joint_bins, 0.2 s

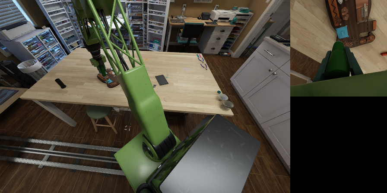R joints 3 32 109 0 38 -11, 793 -36 166, 3 0 -100, 13 -99 0, 37. Torso joints 555. Base. Camera -3 146 710, 48 -41 -78, -65 -76 0

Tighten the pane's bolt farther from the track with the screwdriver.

128 128 128 128 128 128 70 128 128 128 128
